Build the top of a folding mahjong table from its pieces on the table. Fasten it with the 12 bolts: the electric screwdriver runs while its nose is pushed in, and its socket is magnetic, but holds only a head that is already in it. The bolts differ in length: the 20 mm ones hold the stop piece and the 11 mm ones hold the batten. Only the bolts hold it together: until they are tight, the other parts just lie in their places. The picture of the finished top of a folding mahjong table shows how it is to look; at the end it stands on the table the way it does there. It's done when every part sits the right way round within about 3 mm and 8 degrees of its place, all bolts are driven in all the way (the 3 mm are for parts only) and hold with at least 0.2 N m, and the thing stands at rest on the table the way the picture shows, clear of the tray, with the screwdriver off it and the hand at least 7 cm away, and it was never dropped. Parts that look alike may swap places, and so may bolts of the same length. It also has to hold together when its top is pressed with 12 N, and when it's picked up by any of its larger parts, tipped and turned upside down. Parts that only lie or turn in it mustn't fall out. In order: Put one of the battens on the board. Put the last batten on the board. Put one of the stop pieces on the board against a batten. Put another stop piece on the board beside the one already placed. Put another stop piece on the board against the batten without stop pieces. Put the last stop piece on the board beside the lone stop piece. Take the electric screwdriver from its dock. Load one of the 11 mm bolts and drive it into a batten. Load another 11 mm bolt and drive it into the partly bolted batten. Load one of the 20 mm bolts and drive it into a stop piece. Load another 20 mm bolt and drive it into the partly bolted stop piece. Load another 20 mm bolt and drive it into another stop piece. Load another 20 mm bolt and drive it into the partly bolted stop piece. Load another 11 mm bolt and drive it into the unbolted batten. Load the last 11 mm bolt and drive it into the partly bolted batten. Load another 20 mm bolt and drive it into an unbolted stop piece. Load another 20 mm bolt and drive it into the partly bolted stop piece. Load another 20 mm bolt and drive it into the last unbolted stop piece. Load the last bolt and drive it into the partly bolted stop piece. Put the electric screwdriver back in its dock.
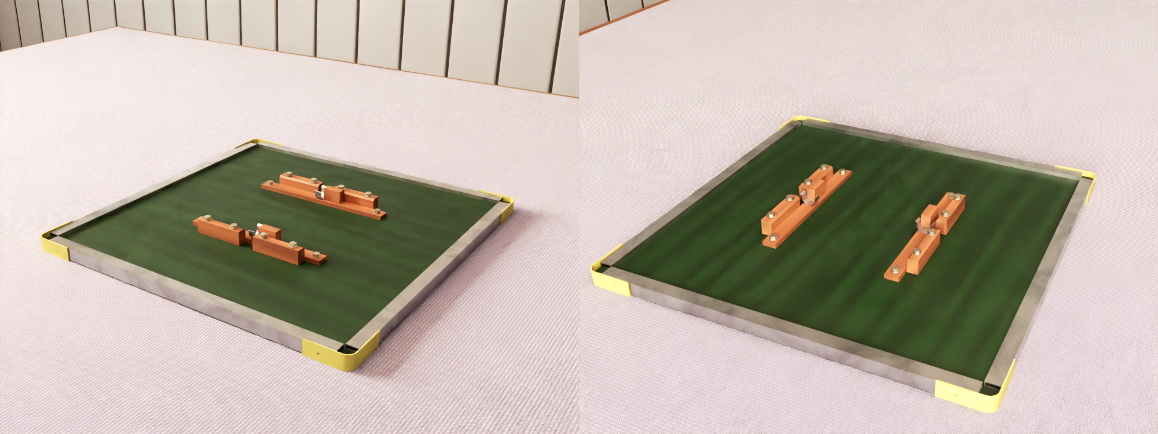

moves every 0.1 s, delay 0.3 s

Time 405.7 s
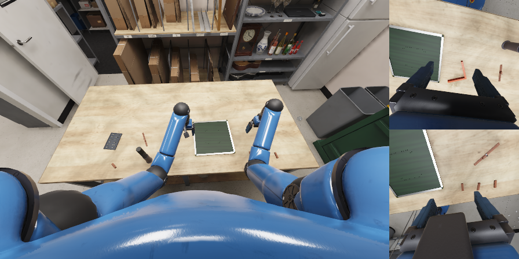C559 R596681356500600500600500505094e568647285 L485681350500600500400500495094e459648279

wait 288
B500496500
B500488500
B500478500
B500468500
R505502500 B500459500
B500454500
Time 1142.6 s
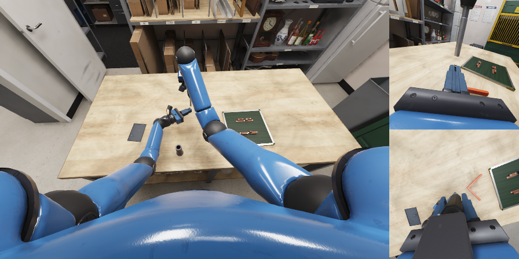C559 R494631398505594534599499488037e522617316 L495676395583506555555501416002e446644288

hold
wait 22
R500502498
R499508497
R499510497
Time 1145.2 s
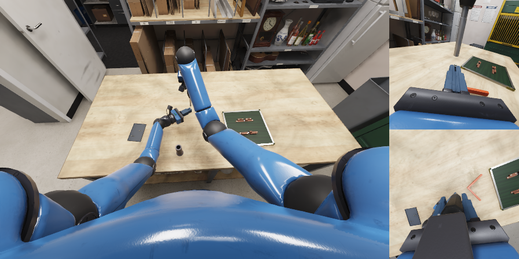C559 R494631398504594534599500488037e522617316 L495676395583506555555501416002e446644288

R500507498
R500503499 L500498500
R500501499
R500500500
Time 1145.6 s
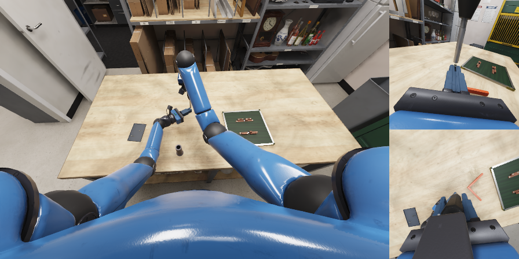C559 R494635398504594534599500488037e522619315 L495676395583506555555501416002e446644288

R500500502
R499499501
R498498499
R498498497
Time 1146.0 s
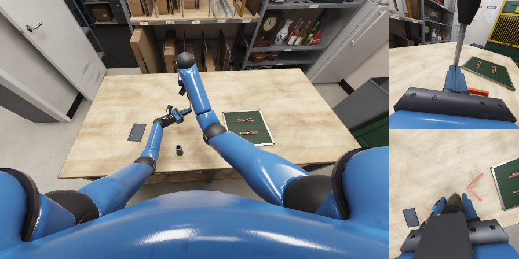C559 R494636398505594534599499488037e522620315 L495675395583507555555501417002e446644288

R500498496
R502499497
R503499500
R502499502
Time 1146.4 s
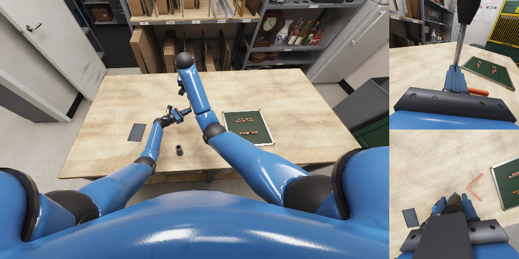C559 R494636398505594534599499488037e522619315 L495675395583506555555501416002e446644288

R500498502
R499499501
R499501499
R499502498
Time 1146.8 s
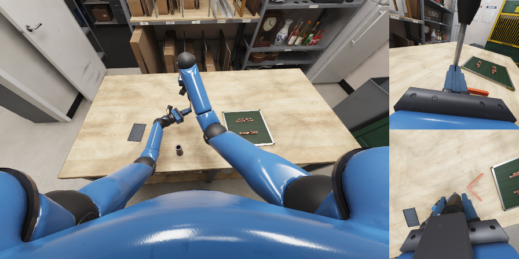C559 R494636398504594533599500488037e522620315 L495675395583507555555501416002e446644288

R500503498
R500504499
hold
hold
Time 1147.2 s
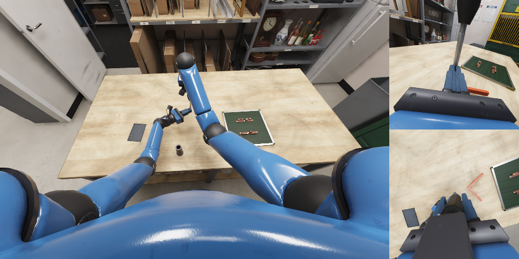C559 R494636398505594534599499488037e522620315 L495676395583507555555501417002e446644288

L500497499
hold
hold
R500500499
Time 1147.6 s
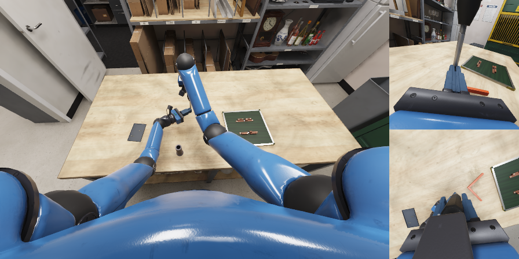C559 R494637398505594534599499488037e522620314 L495676395583507555555501417002e446644288

R500498499
R500498499
hold
hold
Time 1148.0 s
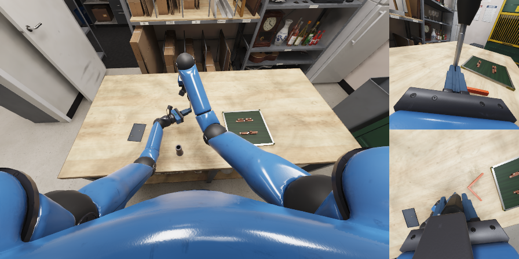C559 R494637398505594534599499488037e522620314 L495676395583507555555501417001e446644288

hold
R500500500
hold
hold
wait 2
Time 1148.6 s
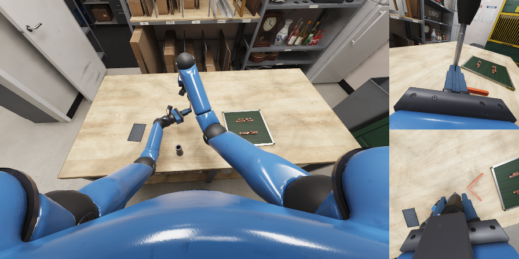C559 R494636398505594534599499488037e522620314 L495676395583507555555501416001e446644288

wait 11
L500498499500500500514
L500499499500500500512
hold
hold
L500499500
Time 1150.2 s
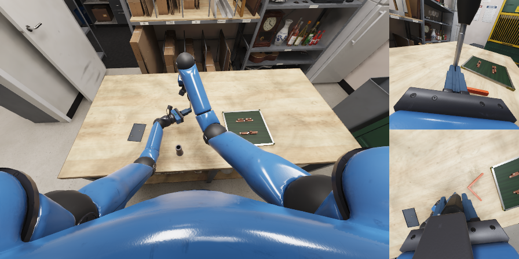C559 R494636398505594534599499488037e522620315 L495676395583507555555501417001e446644288

hold
hold
hold
hold
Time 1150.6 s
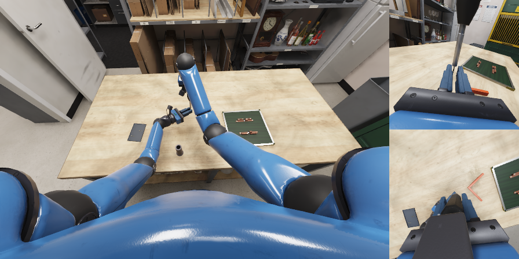C559 R494636398504594534599500488037e522620314 L495676395583507555555501416013e446644288

R500497499 L498499498
R501494499 L496499497
R507493497 L491500494502500502500
R516494495 L486500491505501505495
R528500493 L482502491511502511500
R540506492 L480504491517503517500
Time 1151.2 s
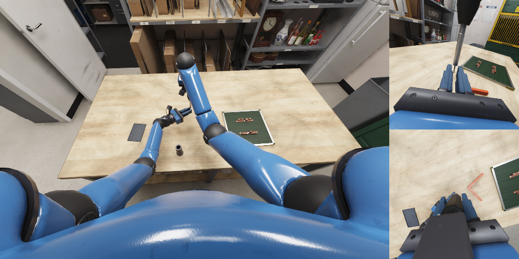C559 R494636398504594534599500488037e522620315 L494675395583507555555501416013e446645287

R546511491 L478505493521504522500
R547512491 L478507495524506526500
R547512491 L478507495525507528500
R546512491 L477507495525508528500
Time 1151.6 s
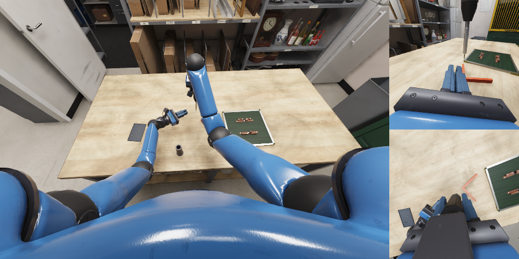C559 R506636395504594534599500488037e529625313 L486677391583512554551523417006e443647283

R545511490 L477508495524509528500
R545511488 L477507495524510528500
R546511485 L477507494523511528500
R546511483 L477508494521512528500
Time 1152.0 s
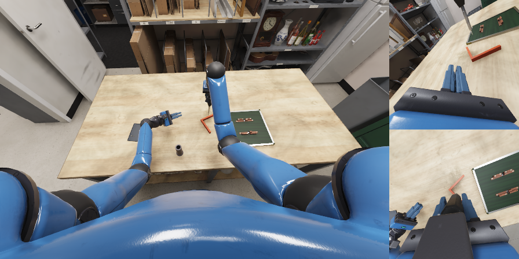C559 R527642391504594534599500488037e540633307 L476680389581526552522569431006e440647281

R545510481 L477508495520513528500
R544510480 L477508495519515528500
R544511480 L476509494518516528500
R544511480 L475508495517516528500
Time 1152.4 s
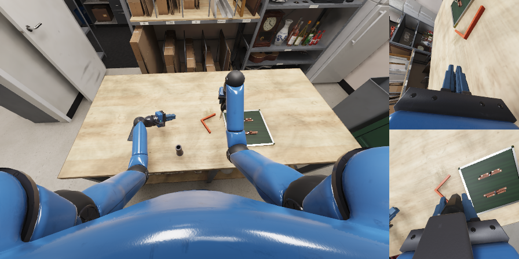C559 R547648385504594534599500488037e550640300 L465684387575542551478589460006e438648280

R544510480 L476508495516517527500
R543510481 L476507495514518527500
R538511482 L476508494513519527500
R531510485 L476507494511521526500
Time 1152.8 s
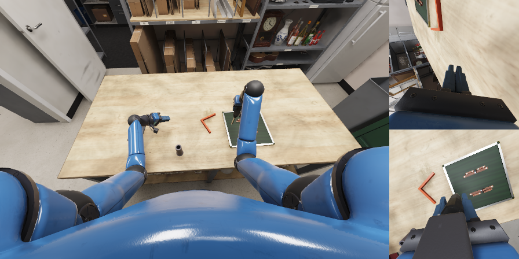C559 R565653377504594534599500489037e558645292 L456687385567556548440579491006e437648279

R521508490 L475508494509521525500
R510506495 L474508494508522525500
L475507494506523524500
R500499499 L475506495505523523500
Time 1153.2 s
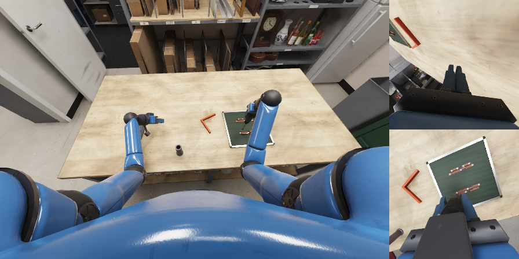C559 R584659369504594534599500489037e564648285 L443691382552573543415542532006e435647280

L474507494503523522500
L474507493501524522500
L475506493499525521500
L475507493496526519500
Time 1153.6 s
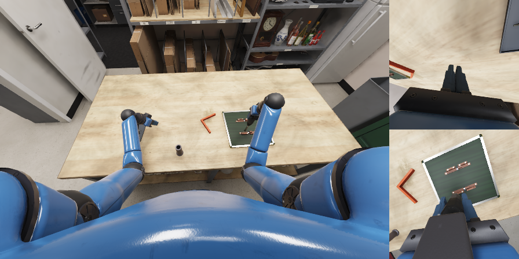C559 R587661367504594534599500488037e565649283 L432695380537586536423506564006e434646282

L475506493495526518500
L475506492493526516500
L477505492491525514500
L480504493490522511500
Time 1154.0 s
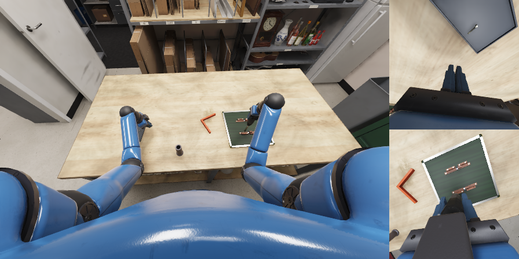C559 R587661367504594534599500488037e564649283 L420698377520595523455488588006e433644287

L485503494491517508500
L490501496494511505500
L495500497497506502500
hold
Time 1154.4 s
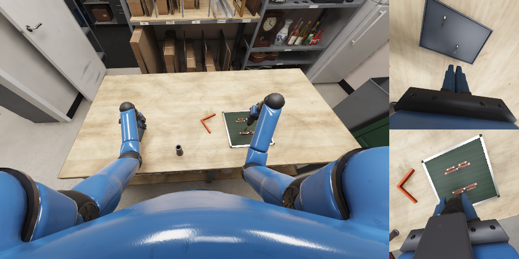C559 R587661367504594534599500488037e565649283 L410700374505600506493495600006e431639294

hold
hold
L500500500
hold
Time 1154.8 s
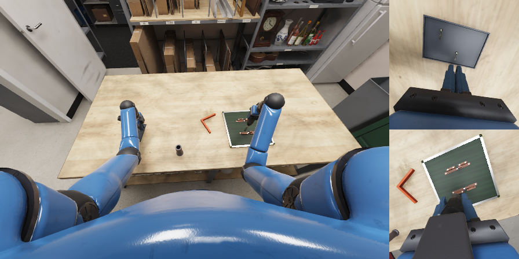C559 R587661367504594534599500488037e564649283 L408701372501600499505501600006e430637296

hold
hold
hold
hold
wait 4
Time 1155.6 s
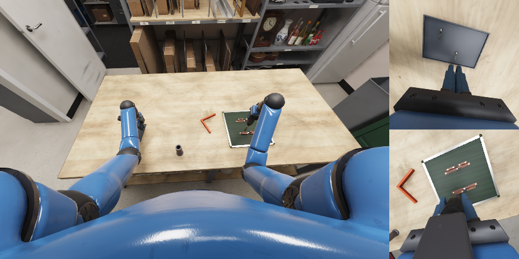C559 R587661367504594534599500488037e564649283 L408701373501600500505500600006e430637296

hold
hold
hold
hold
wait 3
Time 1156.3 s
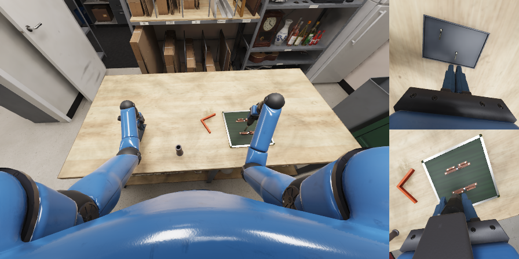C559 R587661367504594534599500488037e564649283 L408701373501600500505500600006e430637296

hold
hold
hold
hold
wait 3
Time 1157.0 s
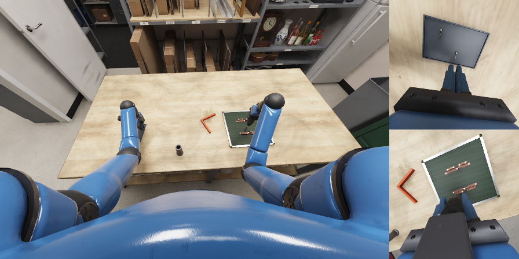C559 R587661367504594534599500488037e564649283 L408701373501600500505500600006e430637296

hold
hold
hold
hold
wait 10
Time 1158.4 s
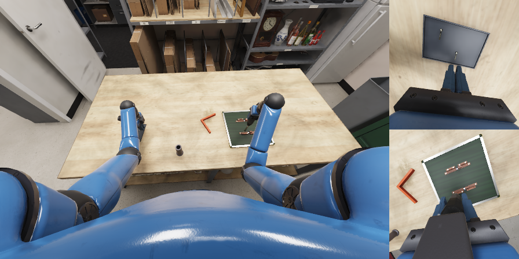C559 R587661367504594534599500488037e564649283 L408701373501600500505500600006e430637296

hold
hold
hold
hold
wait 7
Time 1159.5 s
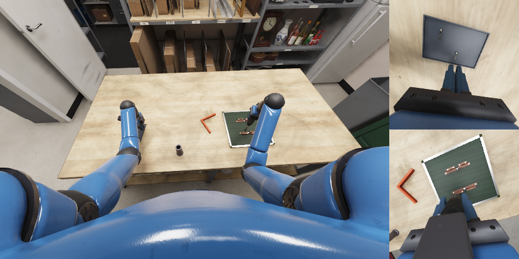C559 R587661367504594534599500488037e564649283 L408701373501600500505500600006e430637296

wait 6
R500500499 L497502500499500499500
R499503498 L493507500499500496500
R499504498 L491510500500500493500
R499504499 L491512499500500493500
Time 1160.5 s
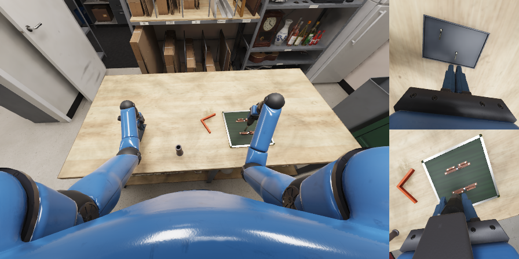C559 R587661367504594534599500488037e564649283 L408701373501600500505500600006e430637296

R500503499 L493510499500500495500
R500501499 L497507500
R500500499 L500505500500500499500
R499499498 L500504500
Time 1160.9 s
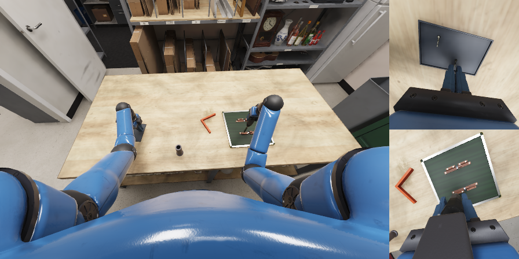C559 R587663367504594534599500488037e564649282 L404705373509600498505501600006e426634299

L499503500500500502500
R501498498 L498502499500500505500
R502499499 L497501500501500507500
R502499501 L497500500501500507500
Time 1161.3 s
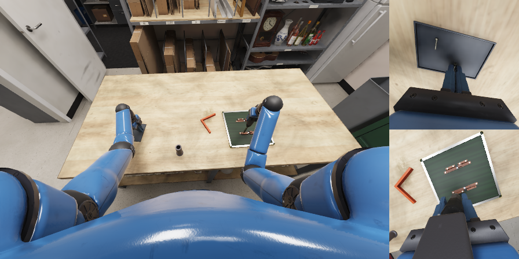C559 R587664367504594534599500488037e564649281 L403708373512599498505501600006e424632301

R501499502 L498500500500500506500
R499498502 L500502499
R497498500 L500502500
R497499498
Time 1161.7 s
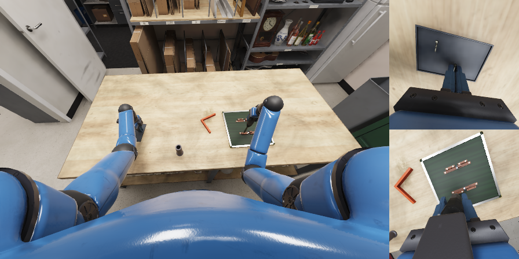C559 R587664367504594534599500488037e564649281 L402709373503600499505501600006e427634299

R498499497 L499501500500500500494
R500499497
R501499498
R501499500
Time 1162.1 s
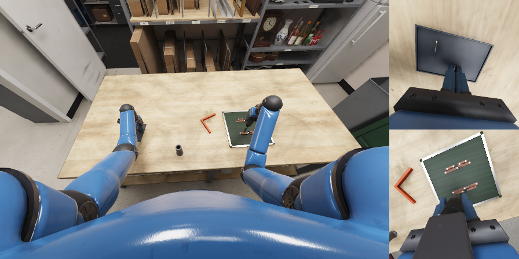C559 R587664367505594534599499488037e564649281 L402709373500600498505501600006e427634300

R500499501
R500499501
R500499500
hold
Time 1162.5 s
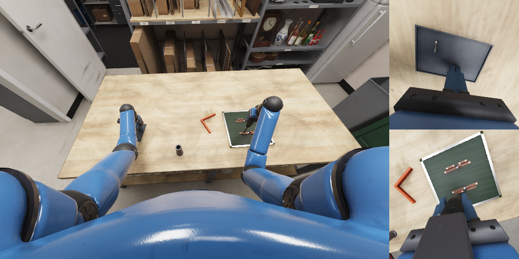C559 R587664367504594534599500488037e564650281 L402709373500600498505502600001e427634300

hold
hold
hold
hold
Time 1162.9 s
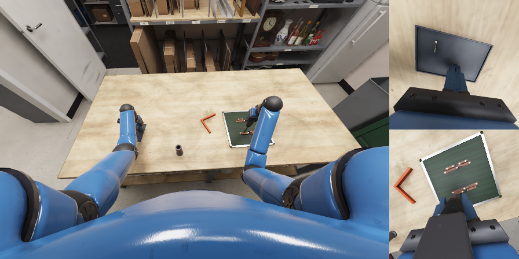C559 R587665367504594534599500488037e564649281 L402709373500600499505501600002e427634300

hold
hold
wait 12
R499501499
R499503499
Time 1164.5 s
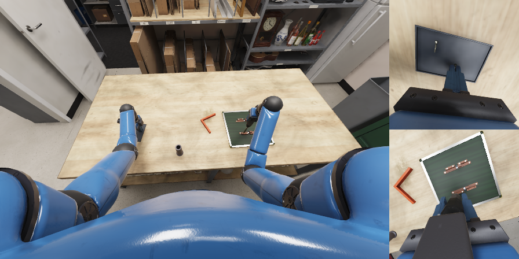C559 R587665367504594534599500488037e564649281 L402709373500600499505501600002e427634300

R499504500
R500503500
R500501499
R500500499
R500500498
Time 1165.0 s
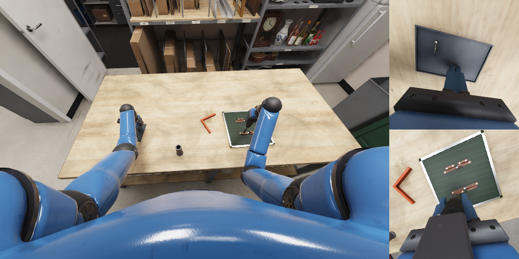C559 R587666367504594534599500488037e563650280 L402709373500600499505501600002e427634300

R500499498
R501499499
R501499501
R499499502
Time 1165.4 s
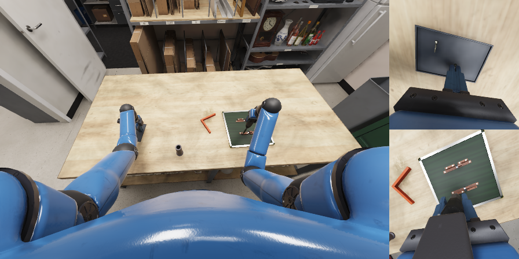C559 R587667367504594534599500488037e563650280 L402709373500600498505502600002e427634300

R497499502
R497499500
R498499498
R499499497
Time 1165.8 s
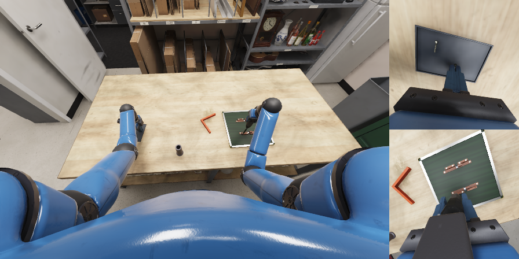C559 R587667367504594534599500488037e564650280 L402709373500600499505501600002e427634300

R501499497
hold
R500499500
hold
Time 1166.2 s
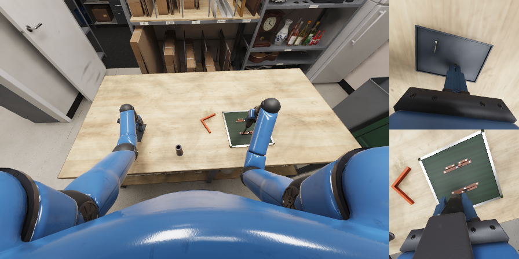C559 R587667367505594534599499488037e563650279 L402709373500600498505502600002e427634300

hold
hold
hold
hold
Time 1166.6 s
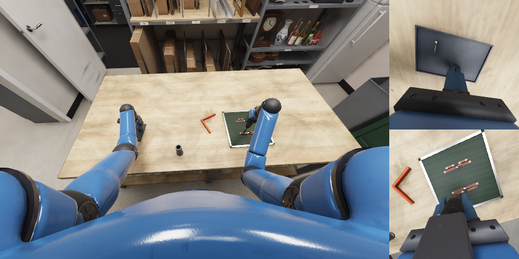C559 R587667367504594534599500488037e563650279 L402709373500600499505501600002e427634300

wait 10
L500500499
R500501500 L500498499
R500502500 L501494499501499500500
R500503500 L504489500504498500500
R500504500 L509485500507496500500
R500504500 L519483500511490499500
R500504500 L530483500515484498500
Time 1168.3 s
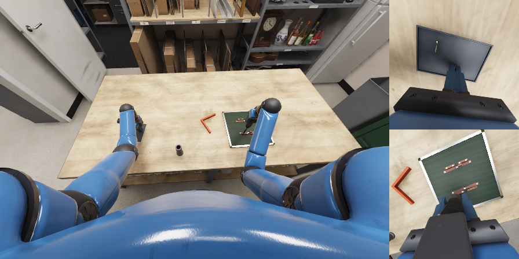C559 R587667367505594534599499488037e564650280 L402708373500600499504501600002e428635299

R500504500 L541486500517480494500
L547489500517477490500
L551490499515477486500
R500504500 L552490499512477483500
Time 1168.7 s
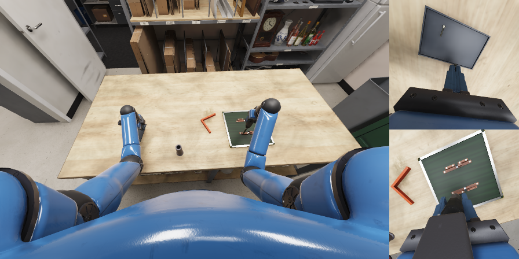C559 R587668367505594534599499488037e564650280 L411701373500599516489484598002e434644287

L552489498510478480500
L552489497508479479500
L552489497505480477500
L551489497503481476500
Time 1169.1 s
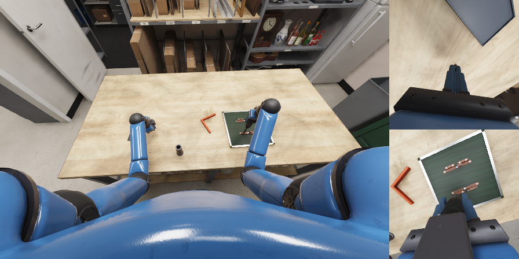C559 R587668367505594534599499488037e563650280 L432696372508592539452469582002e441652271

R500504500 L551489496501482475500
L552489495500483474500
L552489495497483473500
L551488495495484472500
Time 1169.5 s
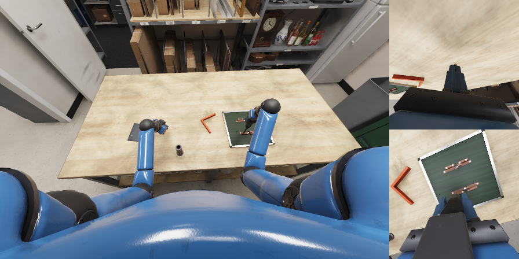C559 R587668367505594534599499488037e563650280 L452692371521583551424482562002e445654261

L550491495492486472500
L550495495490486473500
L549499495488487474500
L547503494485488475500
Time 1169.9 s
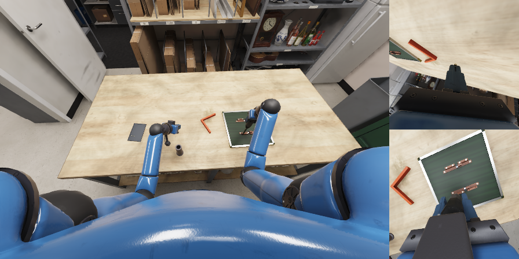C559 R587668367505594534599499488037e563650280 L475687369538573557409517538002e447655256

R500504500 L546506495483488476500
L546508495482488477500
L545509494481489478500
L544509494479489478500
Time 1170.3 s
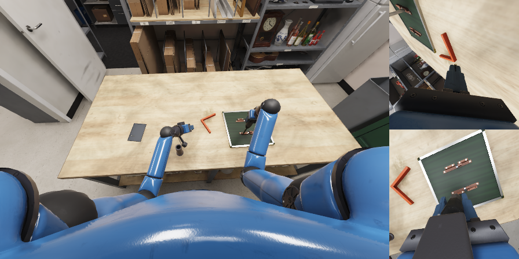C559 R587668367505594534599499488037e563650279 L500685366555563555421561509002e449655256

L544509494478488479500
L545509494477488480500
R500504500 L545509493476489481500
L544509494475489482500
